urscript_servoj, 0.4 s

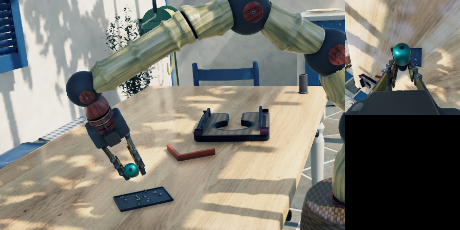R joints -28 25 24 66 -20 85 -93, 603 201 112, -13 -46 -88, 77 51 -37, 30. Torso joints 13. Base. Camera 21 1320 591, 36 -89 -26, -93 -36 -8
servoj([-0.4927, 0.4450, 0.4110, 1.1597, -0.3516, 1.4792, -1.6253])
rq_move(197)
set_torso([0.013])
set_base([0.000, 0.000, 0.0000])

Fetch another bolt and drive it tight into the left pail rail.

servoj([-0.3876, 0.4149, 0.4298, 1.1580, -0.4184, 1.4285, -1.1872])
rq_move(255)
set_base([0.000, 0.000, 0.0001])
